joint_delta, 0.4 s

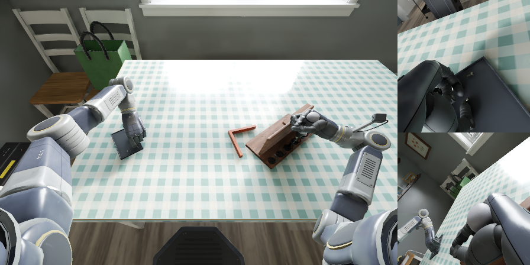R joints 62 35 -25 65 105 -100 6, 465 -311 174, -15 99 -2, 99 15 0, 0, tips 16 22 124, 21 27 114, 7 41 75, -10 38 74, -22 37 73. L joints 22 72 -84 25 91 -113 -143, 500 284 -2, -10 14 -99, 88 48 -2, 5, tips 18 -33 106, 18 -61 108, 6 -43 74, -10 -40 66, -21 -39 59. Torso joints 503. Base. Head 0 53. Camera 106 0 596, 60 0 -80, 0 -100 0

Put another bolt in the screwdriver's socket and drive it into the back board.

R498501500489499499495500t508526493i504485487m500500496r500502492l500503487 L497500500495500500497496t500496501i501505500m500500499r500500500l500500500 B500500500
